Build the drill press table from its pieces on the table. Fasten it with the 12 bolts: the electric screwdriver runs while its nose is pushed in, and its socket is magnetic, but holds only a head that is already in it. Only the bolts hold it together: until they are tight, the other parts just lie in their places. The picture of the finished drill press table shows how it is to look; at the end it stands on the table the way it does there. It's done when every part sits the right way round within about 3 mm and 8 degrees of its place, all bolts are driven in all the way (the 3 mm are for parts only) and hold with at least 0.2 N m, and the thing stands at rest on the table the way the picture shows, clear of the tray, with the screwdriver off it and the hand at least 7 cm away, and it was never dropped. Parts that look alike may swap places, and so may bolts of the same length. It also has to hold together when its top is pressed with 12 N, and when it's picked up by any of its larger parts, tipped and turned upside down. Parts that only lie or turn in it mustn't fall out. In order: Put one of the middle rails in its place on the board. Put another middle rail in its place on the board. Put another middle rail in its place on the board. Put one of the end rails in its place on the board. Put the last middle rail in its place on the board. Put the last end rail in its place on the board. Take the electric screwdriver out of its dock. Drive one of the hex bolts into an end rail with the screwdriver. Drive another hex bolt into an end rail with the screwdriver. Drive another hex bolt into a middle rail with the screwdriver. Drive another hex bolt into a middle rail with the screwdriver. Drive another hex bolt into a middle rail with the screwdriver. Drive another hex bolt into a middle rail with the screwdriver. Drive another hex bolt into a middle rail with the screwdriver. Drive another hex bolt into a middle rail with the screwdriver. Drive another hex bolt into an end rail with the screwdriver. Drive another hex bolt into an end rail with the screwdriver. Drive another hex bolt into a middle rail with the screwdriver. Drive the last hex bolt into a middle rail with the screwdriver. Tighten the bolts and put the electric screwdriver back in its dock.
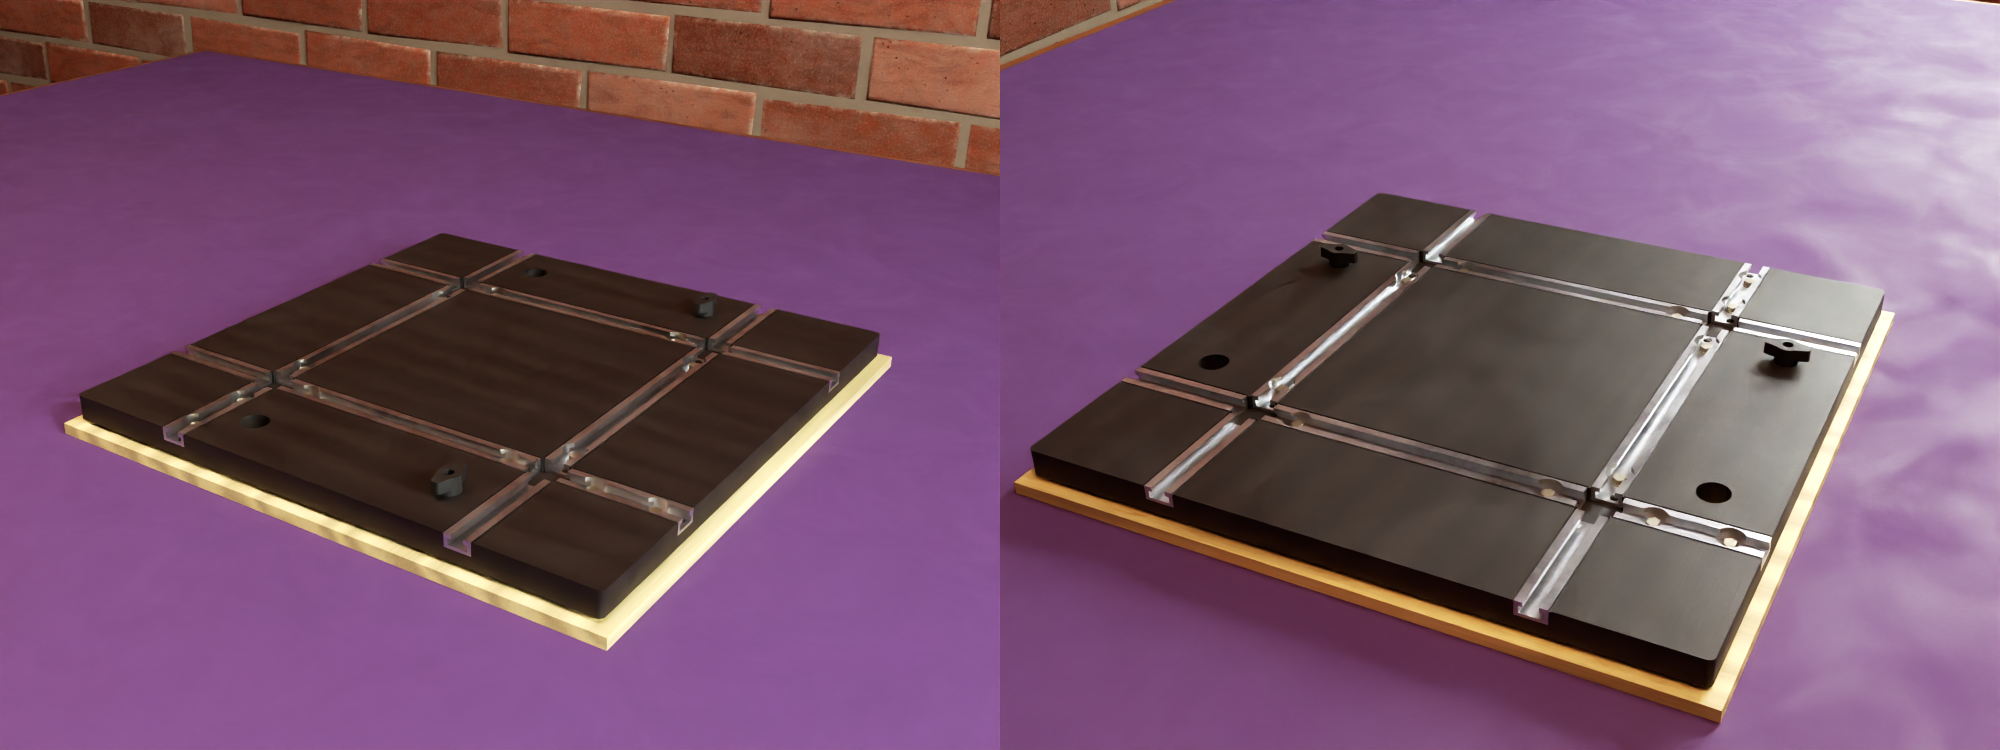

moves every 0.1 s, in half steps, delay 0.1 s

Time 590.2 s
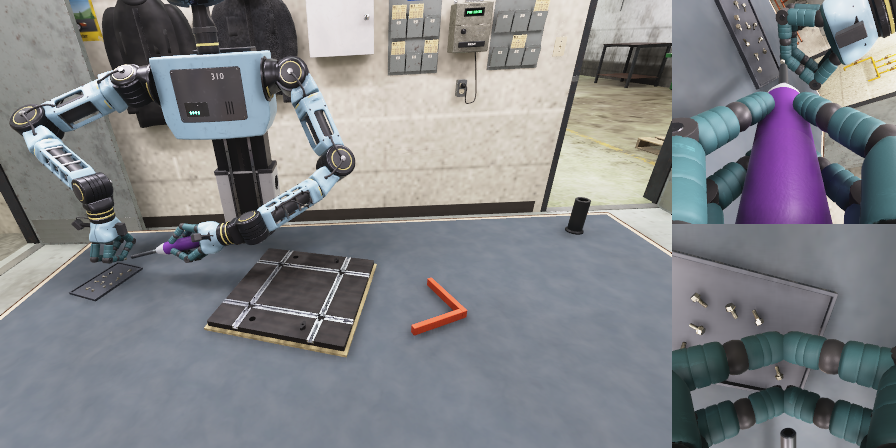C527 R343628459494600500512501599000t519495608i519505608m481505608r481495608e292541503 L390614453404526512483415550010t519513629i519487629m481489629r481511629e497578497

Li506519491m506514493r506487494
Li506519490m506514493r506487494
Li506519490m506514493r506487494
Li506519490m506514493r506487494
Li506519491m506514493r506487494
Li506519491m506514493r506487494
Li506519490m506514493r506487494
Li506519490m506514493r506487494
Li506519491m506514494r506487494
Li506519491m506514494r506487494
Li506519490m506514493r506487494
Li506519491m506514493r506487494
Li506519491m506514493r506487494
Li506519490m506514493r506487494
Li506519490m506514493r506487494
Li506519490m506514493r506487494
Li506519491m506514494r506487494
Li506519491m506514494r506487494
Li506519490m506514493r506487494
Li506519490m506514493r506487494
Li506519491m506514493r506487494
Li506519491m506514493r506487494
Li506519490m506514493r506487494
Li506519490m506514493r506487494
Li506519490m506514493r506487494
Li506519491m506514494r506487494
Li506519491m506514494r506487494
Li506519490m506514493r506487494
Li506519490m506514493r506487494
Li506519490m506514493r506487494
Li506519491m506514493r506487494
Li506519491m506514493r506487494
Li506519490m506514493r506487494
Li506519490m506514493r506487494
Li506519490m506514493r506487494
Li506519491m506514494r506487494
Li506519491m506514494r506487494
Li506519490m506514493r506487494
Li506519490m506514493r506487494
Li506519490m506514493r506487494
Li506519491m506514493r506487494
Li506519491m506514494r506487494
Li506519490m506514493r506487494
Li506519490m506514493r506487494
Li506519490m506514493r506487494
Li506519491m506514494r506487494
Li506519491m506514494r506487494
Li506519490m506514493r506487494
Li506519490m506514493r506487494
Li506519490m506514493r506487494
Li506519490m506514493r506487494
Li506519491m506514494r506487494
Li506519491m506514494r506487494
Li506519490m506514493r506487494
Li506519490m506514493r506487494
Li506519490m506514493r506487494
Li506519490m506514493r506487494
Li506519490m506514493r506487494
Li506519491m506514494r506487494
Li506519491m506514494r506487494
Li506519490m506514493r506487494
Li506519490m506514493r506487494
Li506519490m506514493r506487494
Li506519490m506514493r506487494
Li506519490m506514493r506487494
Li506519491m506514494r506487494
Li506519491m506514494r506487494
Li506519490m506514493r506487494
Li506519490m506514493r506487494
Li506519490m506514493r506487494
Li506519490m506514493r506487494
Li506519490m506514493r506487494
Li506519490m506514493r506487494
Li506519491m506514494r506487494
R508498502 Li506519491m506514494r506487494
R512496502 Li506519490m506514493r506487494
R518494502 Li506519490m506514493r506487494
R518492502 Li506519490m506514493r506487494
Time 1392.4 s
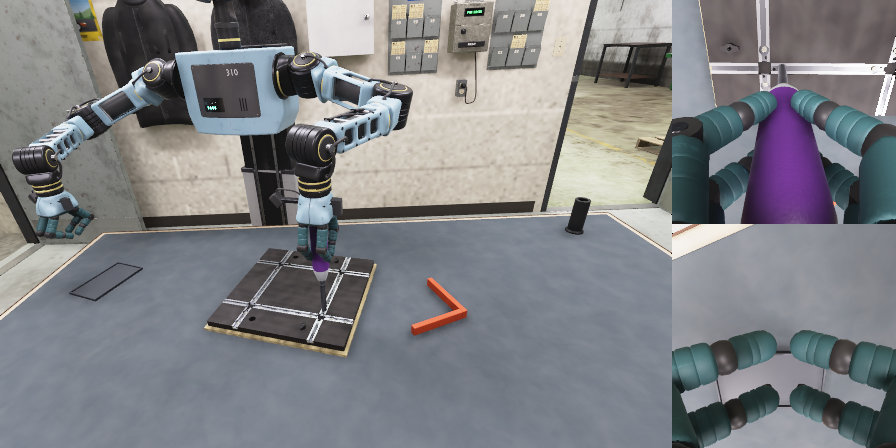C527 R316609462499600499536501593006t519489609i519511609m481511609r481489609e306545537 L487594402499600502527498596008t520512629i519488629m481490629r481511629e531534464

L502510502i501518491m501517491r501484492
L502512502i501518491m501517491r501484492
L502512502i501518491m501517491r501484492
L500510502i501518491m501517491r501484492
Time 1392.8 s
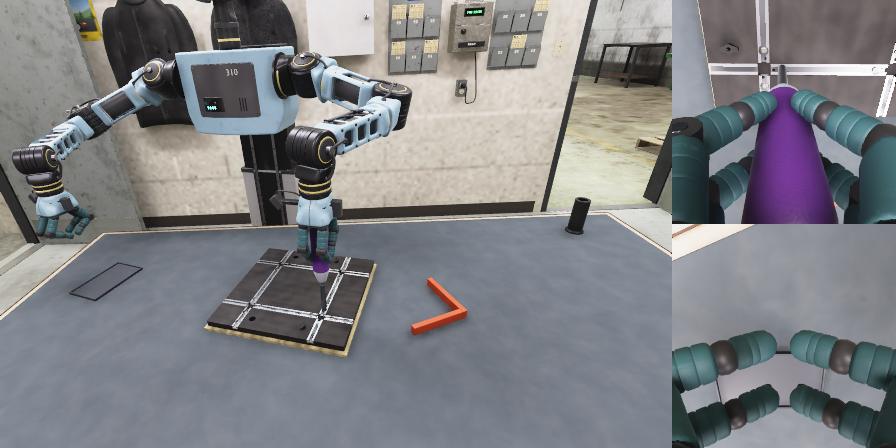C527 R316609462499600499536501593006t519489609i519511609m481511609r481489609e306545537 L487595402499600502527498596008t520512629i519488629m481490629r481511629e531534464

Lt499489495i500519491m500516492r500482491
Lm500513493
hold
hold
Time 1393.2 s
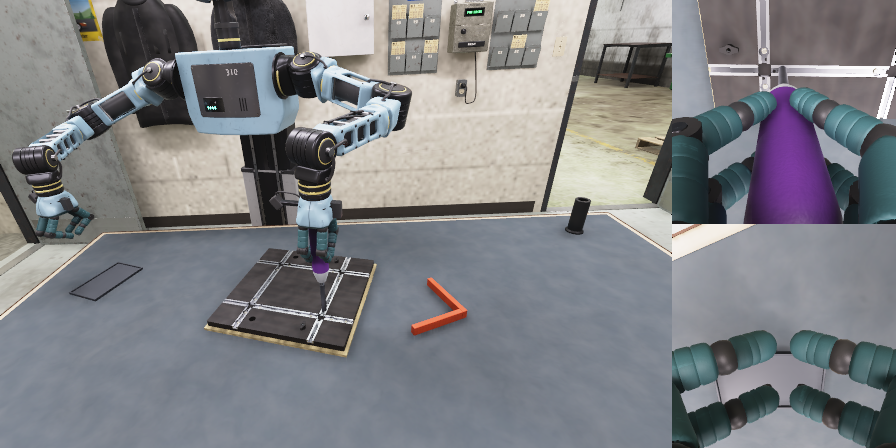C527 R316609462499600499536501593006t519489609i519511609m481511609r481489609e306545537 L487595402499600502527498596007t521511629i519488629m481493628r481511629e531534464

hold
hold
hold
hold
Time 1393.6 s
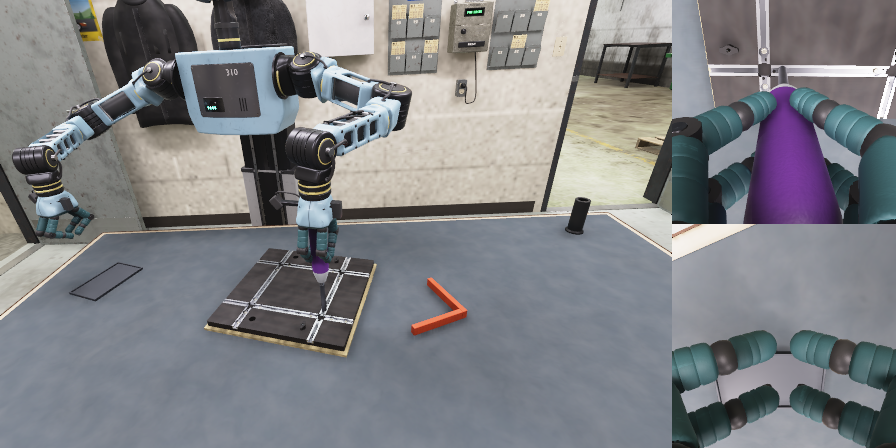C527 R316609462499600499536501593006t519489609i519511609m481511609r481489609e306545537 L487595402499600502527498596007t521511629i519488629m481493628r481511629e531534464

hold
hold
hold
Lt497494497i500513494m500508496r500489495
Lt497496499i500509497m500504498r500493497
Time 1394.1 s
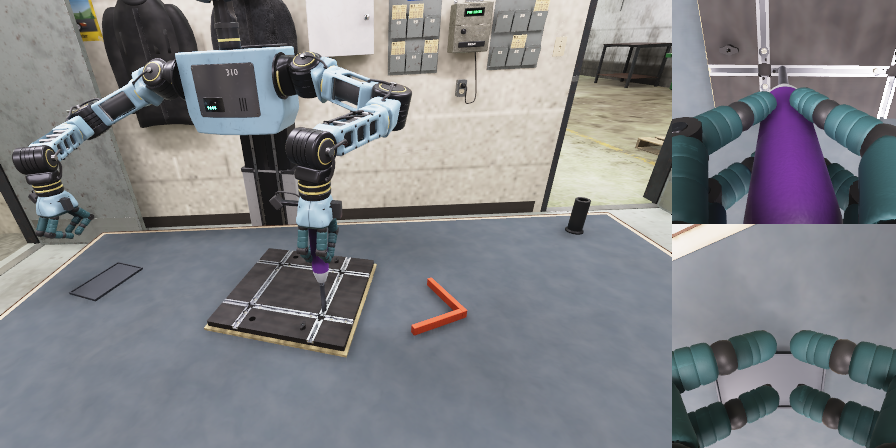C527 R316609462499600499536501593006t519489609i519511609m481511609r481489609e306545537 L487595402499600502527498596007t521511629i519488629m481493628r481511629e531534464

Lt498498499i500506498m500501499r500496498
Lt498499500i500504499m500499500r500498499
Lt498500500i500502499m500498501r500499500
Lt498500501i500501500m500497502r500500501
Lt498501501i500500501m500496502r500501501
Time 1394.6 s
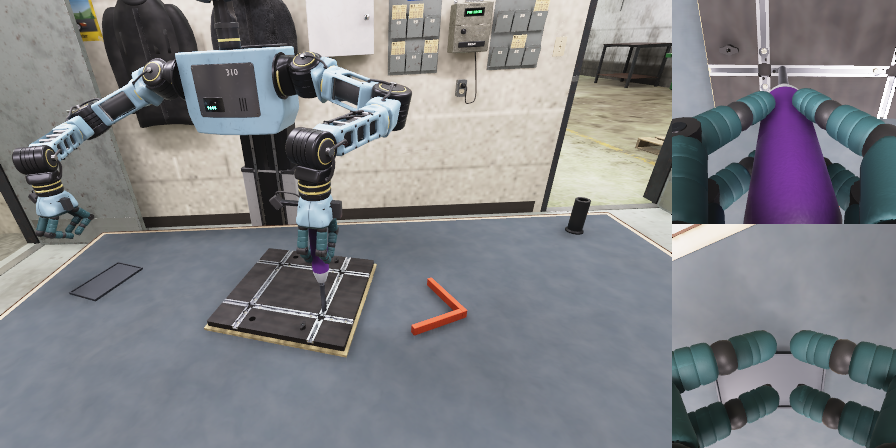C527 R316609462499600499536501593006t519489609i519511609m481511609r481489609e306545537 L487595402499600502527498596010t521513629i519487629m481491628r481512629e531534464

Lr500502501
Lt498502500m500496501
Li500499500
Lr500503500
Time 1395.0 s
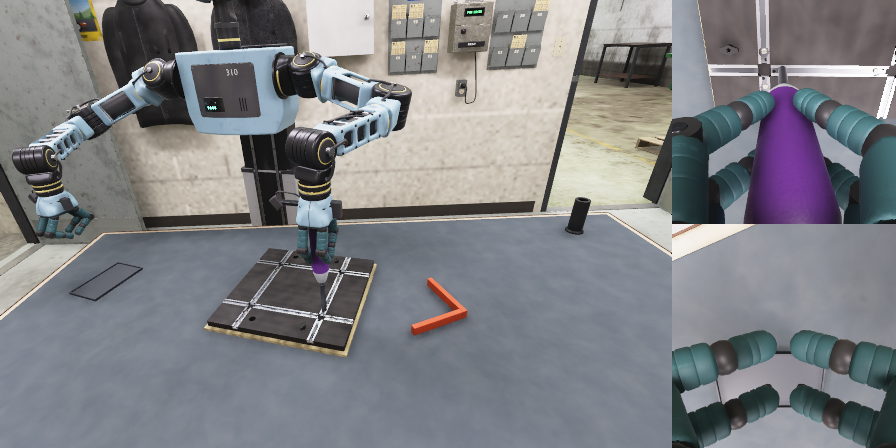C527 R316609462499600499536501593006t519489609i519511609m481511609r481489609e306545537 L487595402499600502527498596010t520513630i519486630m481490629r481512630e531534464

Lm500495502
Lt498499501i500502500m500499501r500499500
Lt498494499i500510497m500507498r500491497
Lt498489496i500518492m500516493r500483493
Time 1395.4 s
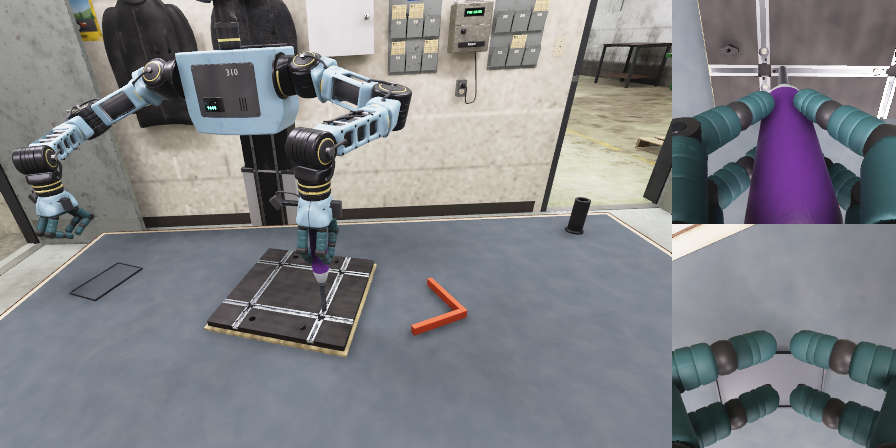C527 R316609462499600499536501593006t519489609i519511609m481511609r481489609e306545537 L487595402499600502527498596010t520513630i519486630m481489629r481512629e531534464

Lt498488494i500520490m500517491r500482491
L502504500t498487494i500521490m500518491r500481491
L502500500
L502494502
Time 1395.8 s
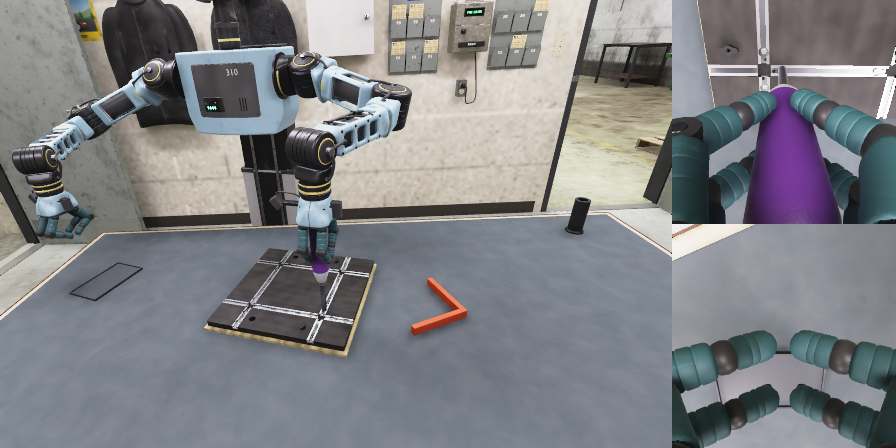C527 R316609462499600499536501593006t519489609i519511609m481511609r481489609e306545537 L487595402499600502527498596007t520511629i519488629m481491629r481511629e531534464

L502484502
L502474502
L502458502
L502446502
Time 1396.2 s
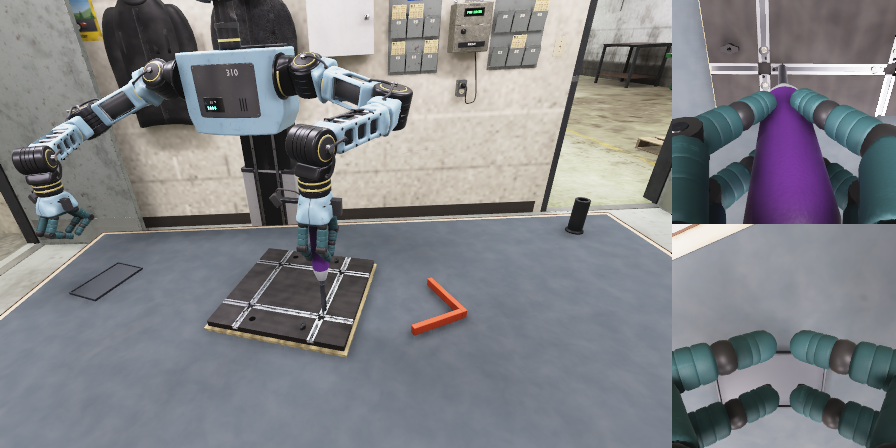C527 R316609462499600500536501593006t519489609i519511609m481511609r481489609e306545537 L487593402499600503527498596008t521511629i519488630m481491629r481511629e531534464

L501450504
L502460502
L502474502
hold
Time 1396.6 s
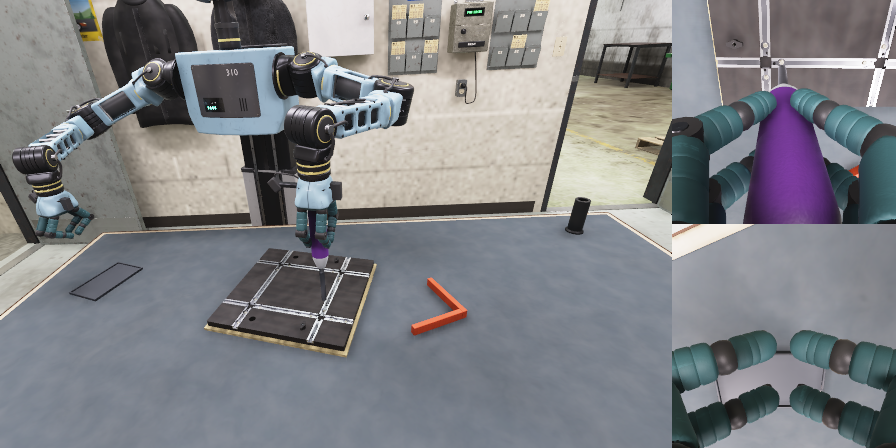C527 R316609462499600499536501593006t519489609i519511609m481511609r481489609e306545537 L488585402499600502527498596007t521511629i519488630m481491629r481511629e531532464

hold
hold
hold
hold
L500498502
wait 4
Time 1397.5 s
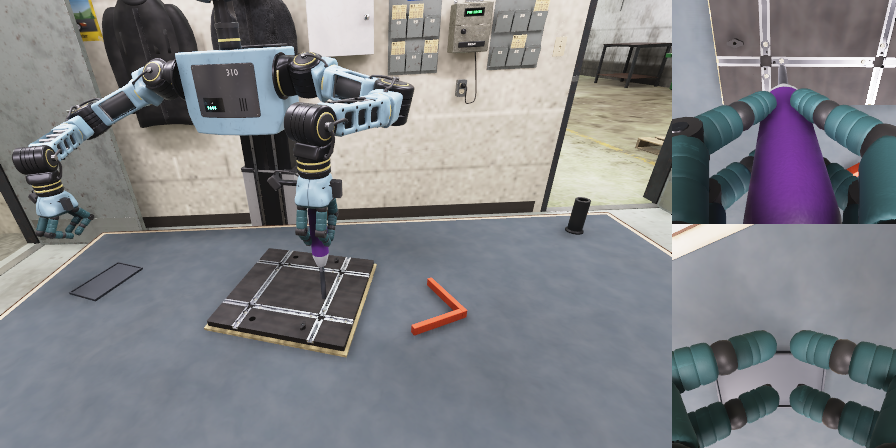C527 R316609462499600500536501593006t519489609i519511609m481511609r481489609e306545537 L488585402499600502527498596007t521511629i519488630m481491629r481511629e531532464

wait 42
L507496497500502500500
L515494489500504500500
L527496479500508500500
L537500469500510500500
L544510464498512500500e492496490
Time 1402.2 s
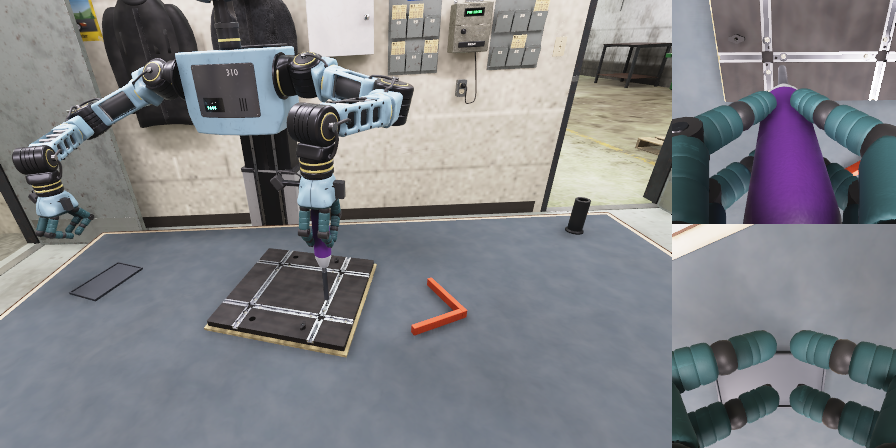C527 R316609462499600499536501593006t519489609i519511609m481511609r481489609e306545537 L490585400499600503529498596007t521511629i519488630m481491629r481511629e531532463

L546520465498512500500
L539526471
L526528481500506500500
L514524491
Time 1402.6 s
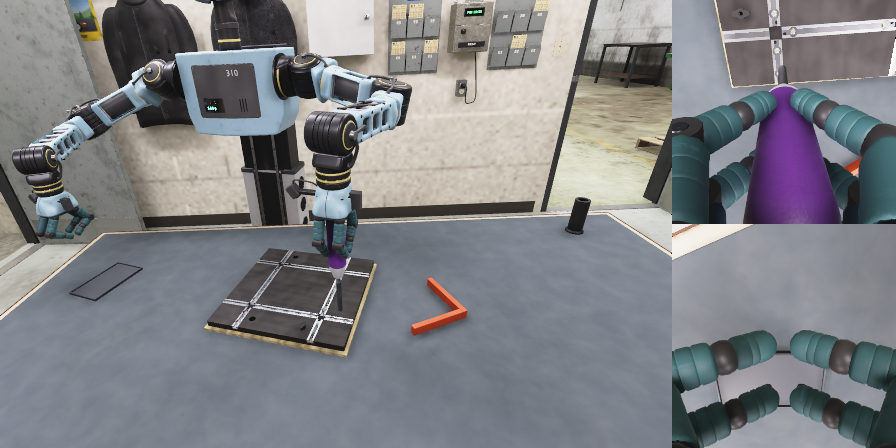C527 R316609462499600499536501593006t519489609i519511609m481511609r481489609e306546537 L497588394499600503535498594007t521511629i519488630m481491629r481511629e530531462

L504518499
L500510502
hold
hold
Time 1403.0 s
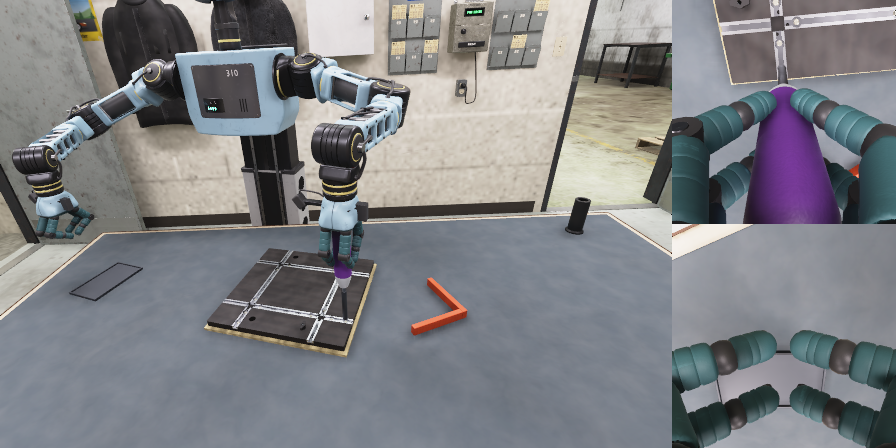C527 R316609462499600499536501593006t519489609i519511609m481511609r481489609e306546537 L499592392499600503536497593007t521511629i519488630m481491629r481511629e529533461

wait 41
L502496502
hold
L502498502
L502500502
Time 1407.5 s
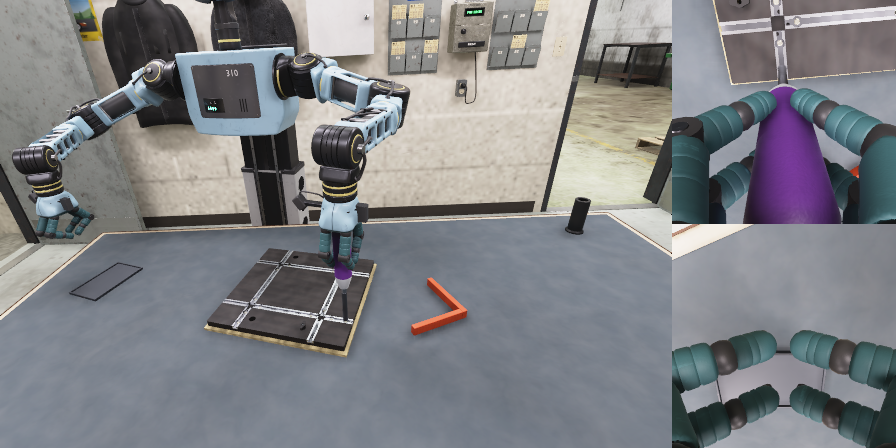C527 R316609462499600500536501593006t519489609i519511609m481511609r481489609e306546537 L499592392499600503536498593007t521511629i519488630m481491629r481511629e529533461

hold
L500502502
L500502502
L500502502
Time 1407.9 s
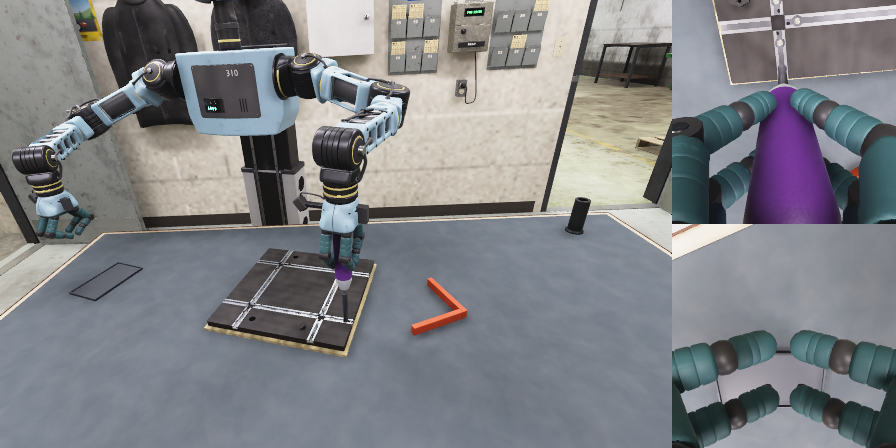C527 R316609462499600500536501593006t519489609i519511609m481511609r481489609e306546537 L499593392499600503536498593007t521511629i519488630m481491629r481511629e529533461

L502502502
L502504502
L499506504
L499510504
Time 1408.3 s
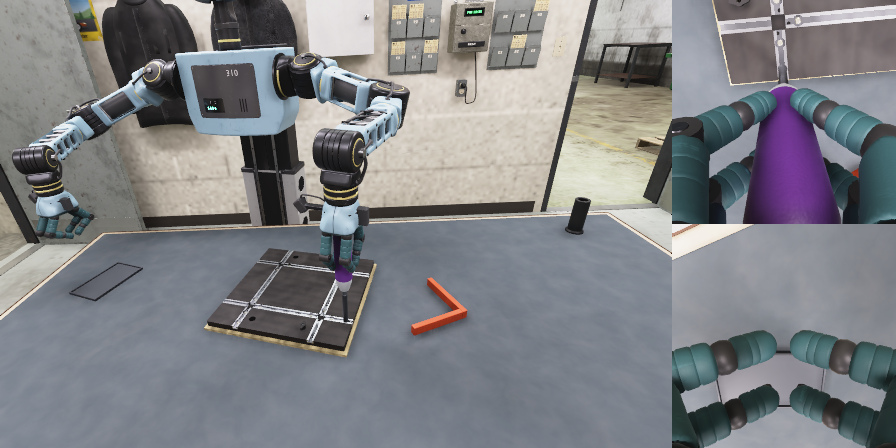C527 R316609462499600499536501593006t519489609i519511609m481511609r481489609e306546537 L499594392499600503536498593007t521511629i519488630m481491629r481511629e529533461

L500512502
L502510500
hold
L502508502
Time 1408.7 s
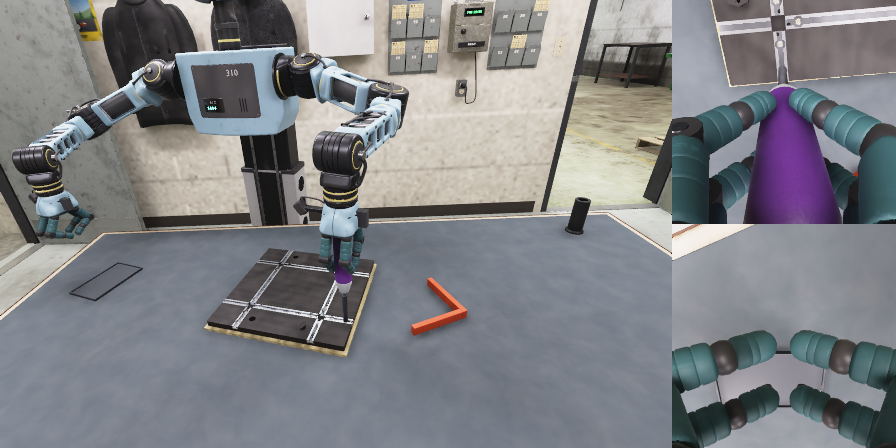C527 R316609462499600499536501593006t519489609i519511609m481511609r481489609e306546537 L499595392499600503536498593007t521510629i519487630m481493628r481511630e528534461

Lr500480490
hold
hold
hold
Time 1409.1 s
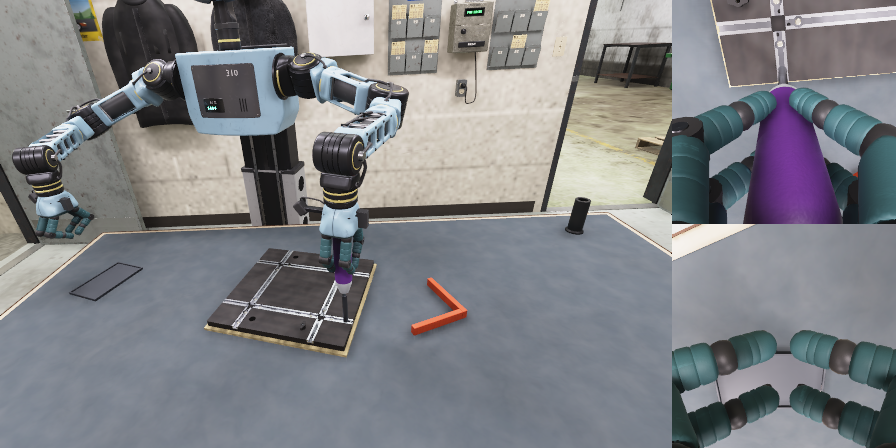C527 R316609462499600499536501593006t519489609i519511609m481511609r481489609e306546537 L499595392499600503536498593007t521511629i519488630m481492629r481511629e528534461

hold
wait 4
Lt498489496i500519491m500514493r500483492
Lt498493498i500513495m500509496r500489495
Lt498496499i500509497m500505498r500493497
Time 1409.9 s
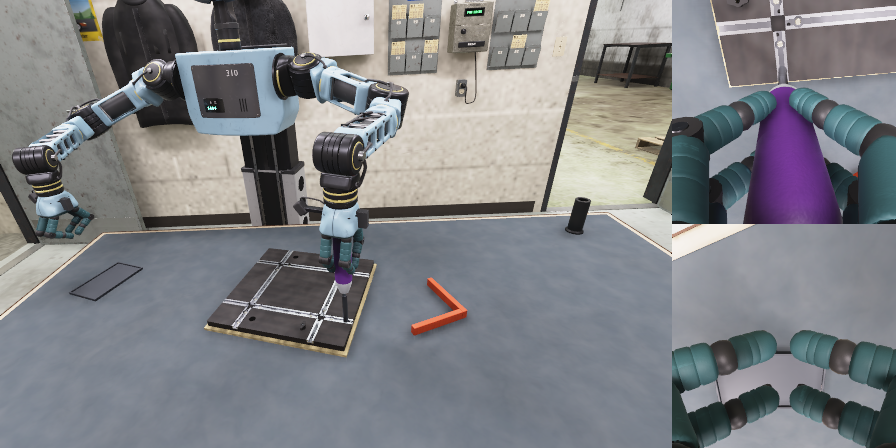C527 R316609462499600499536501593006t519489609i519511609m481511609r481489609e306546537 L499595392499600503536498593007t521511629i519488630m481492629r481511629e528534461

Lt497497499i500507498m500503499r500495498
Lt497498499i500505498m500501499r500497499
Lt498499500i500504499m500499500r500498500
Lt498499500i500503499r500499500
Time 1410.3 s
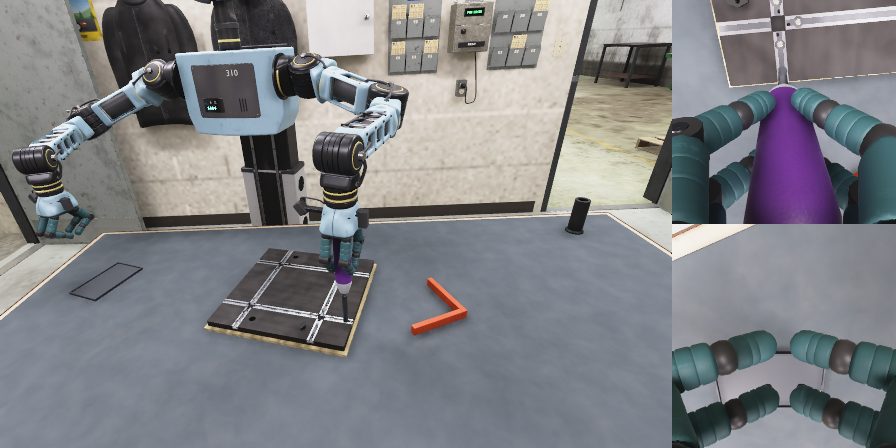C527 R316609462499600499536501593006t519489609i519511609m481511609r481489609e306546537 L499595392499600503536498593009t521512630i519487630m481491629r481511630e528534461

Lt498500500i500502499m500499500
Li500502500m500499501r500501500
Li500502500m500498501
Li500501500
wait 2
Lt498497499i500506498m500502499r500496499
Lt498492497i500514494m500510495r500489495
Lt498487495i500521490m500518492r500481491
Lt498487494i500522489m500518491r500481490
L500504500i500521490
L500500502
L500492502
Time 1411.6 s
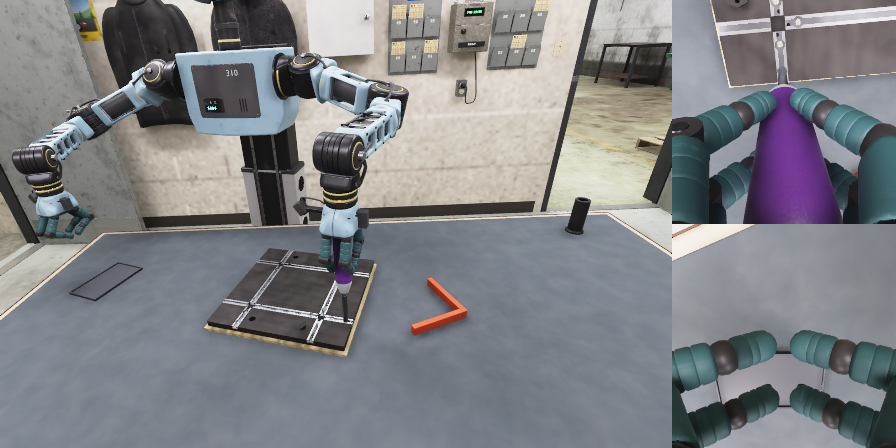C527 R316609462499600499536501593006t519489609i519511609m481511609r481489609e306546537 L499595392499600503536498593007t521511629i519488630m481492629r481510629e528534461

L502482502
L502470500
L502454500
L502444502
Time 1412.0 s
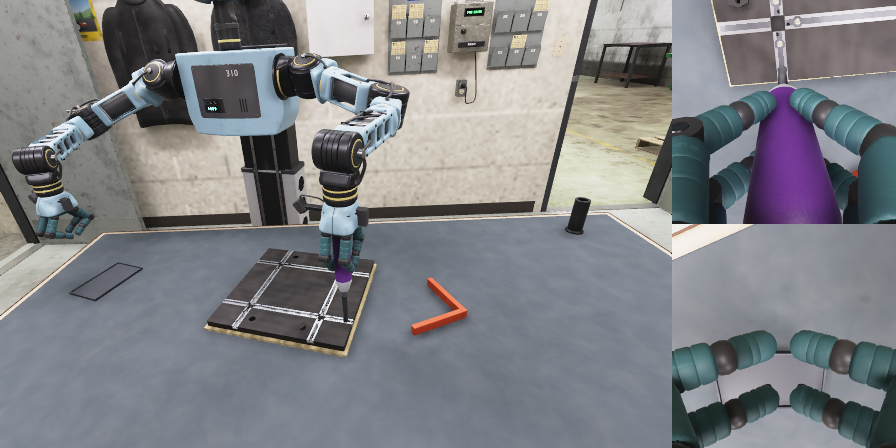C527 R316609462499600500536501593006t519489609i519511609m481511609r481489609e306546537 L499593392499600503536498593007t521511629i519487630m481492629r481510629e528533461

L501450504
L499464504
L499480504
hold
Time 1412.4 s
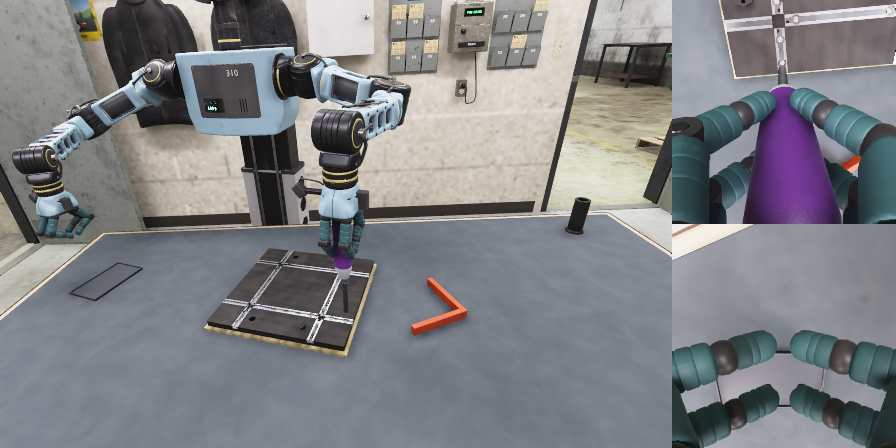C527 R316609462499600499536501593006t519489609i519511609m481511609r481489609e306546537 L499586392499600503536498593007t521511629i519487630m481492629r481510629e529531461

hold
hold
hold
hold
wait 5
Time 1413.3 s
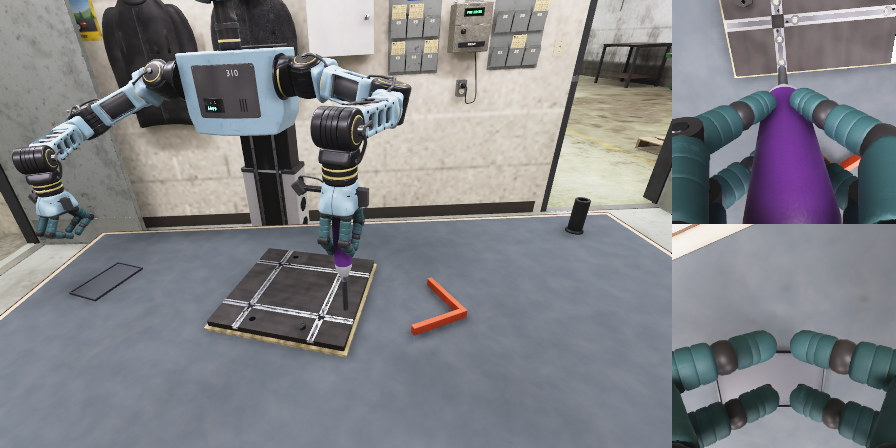C527 R316609462499600500536501593006t519489609i519511609m481511609r481489609e306546537 L499585392499600503536498593007t521511629i519487630m481492629r481510629e529531461

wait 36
L497496504
L491494506
L482496508500502500500
L473500511
L469508512
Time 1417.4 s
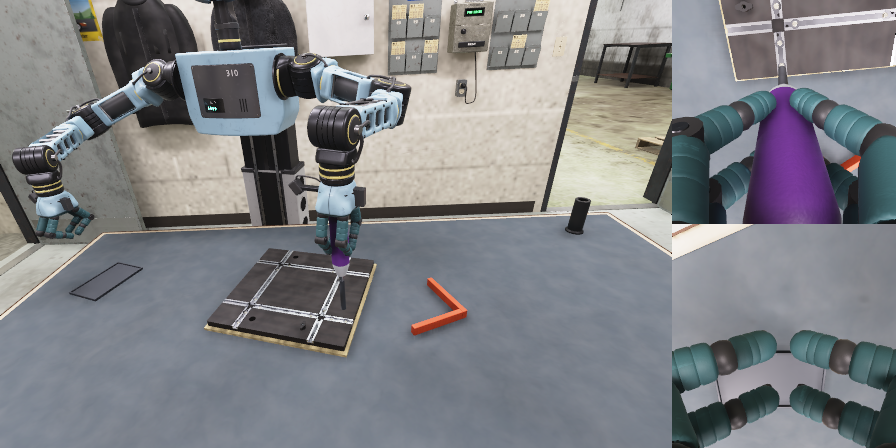C527 R316609462499600500536501593006t519489609i519511609m481511609r481489609e306546537 L497585393499600503537498593007t521511629i519487630m481492629r481510629e529531461

L467516513500502502500
L471520512
L480522510
L489522506
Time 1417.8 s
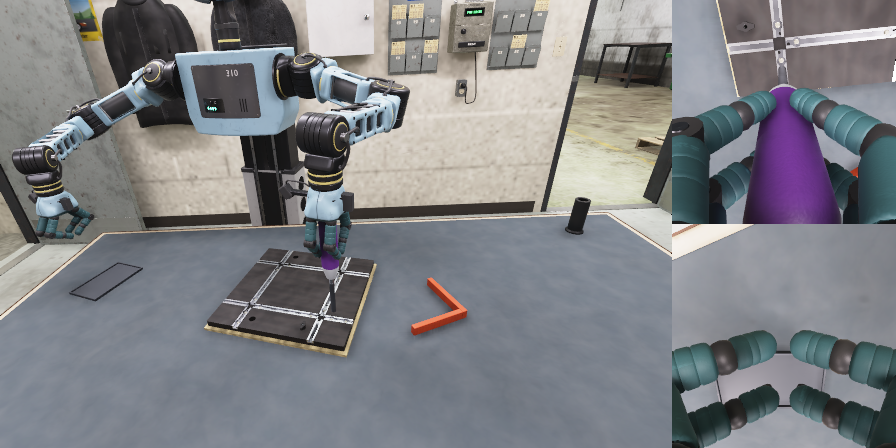C527 R316609462499600500536501593006t519489609i519511609m481511609r481489609e306546537 L492588394499600503538498593007t521511629i519487630m481492629r481510629e528532461

L495518505
L497514504
hold
hold
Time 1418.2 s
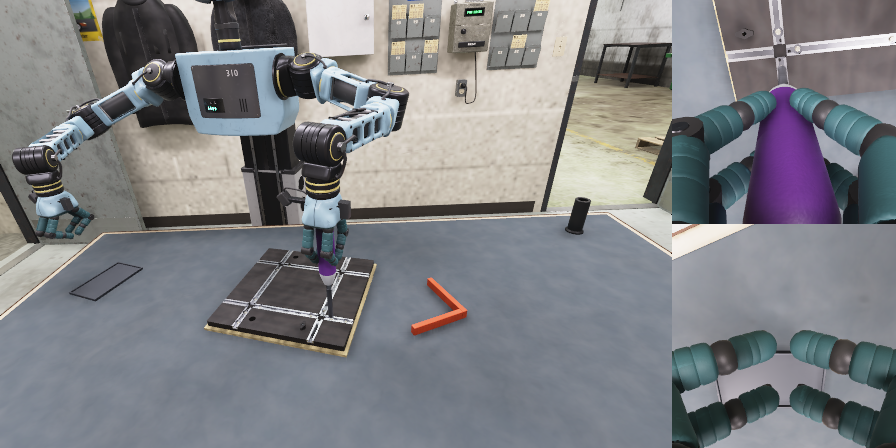C527 R316609462499600500536501593006t519489609i519511609m481511609r481489609e306546537 L491592395499600503538498593007t521511629i519487630m481492629r481510629e528534461

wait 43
L502500502
hold
L502502502
hold
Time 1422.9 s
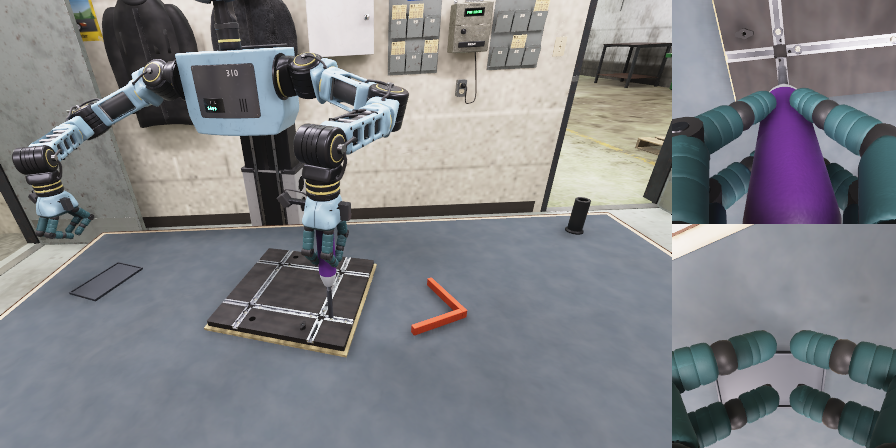C527 R316609462499600499536501593006t519489609i519511609m481511609r481489609e306546537 L491592395499600503538498593007t521511629i519487630m481492629r481510629e528534461

L502502502
L502502502
L502502502
L500502502
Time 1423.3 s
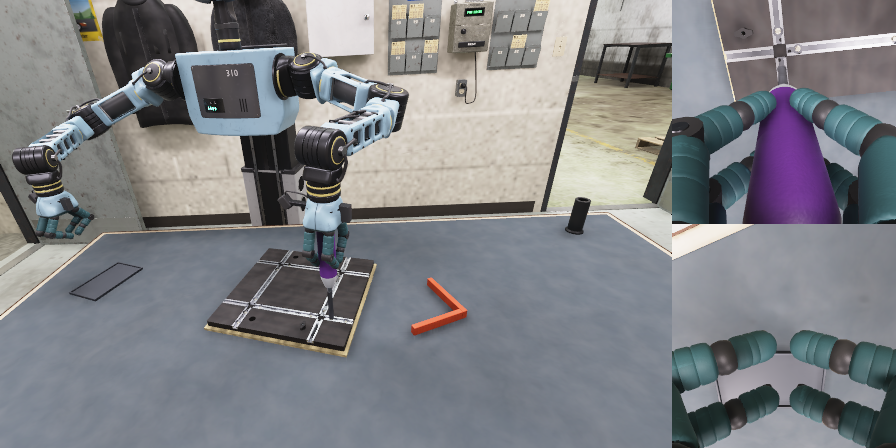C527 R316609462499600499536501593006t519489609i519511609m481511609r481489609e306546537 L491593395499600503538498593007t521511629i519487630m481492629r481510629e528534461

L500504502
L500504502
L500508502
L500512502
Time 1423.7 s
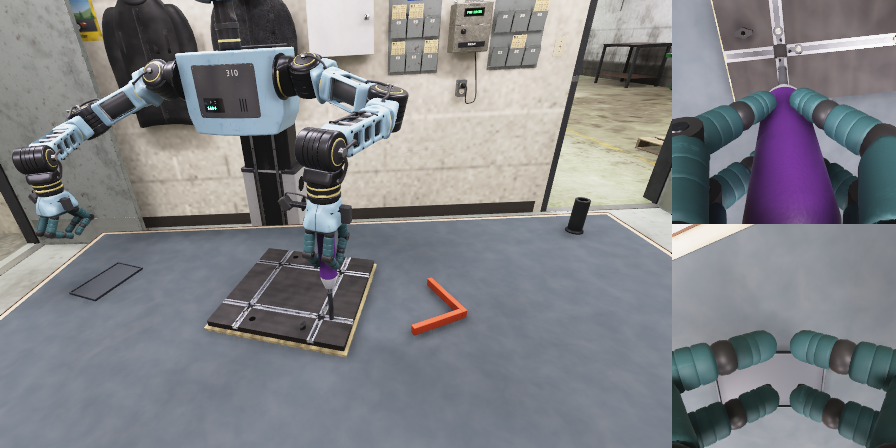C527 R316609462499600499536501593006t519489609i519511609m481511609r481489609e306546537 L491594395499600503538498593007t521511629i519488630m481492629r481510629e528534461

L500514502
hold
L502510502
Lr500481491
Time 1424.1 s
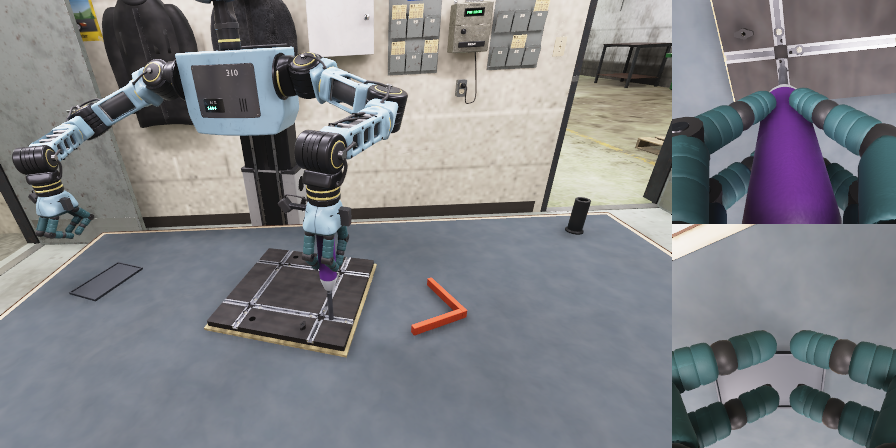C527 R316609462499600499536501593006t519489609i519511609m481511609r481489609e306546537 L491595395499600503538498593007t521511629i519487630m481493628r481511629e527535461

hold
Lt497489495
hold
hold
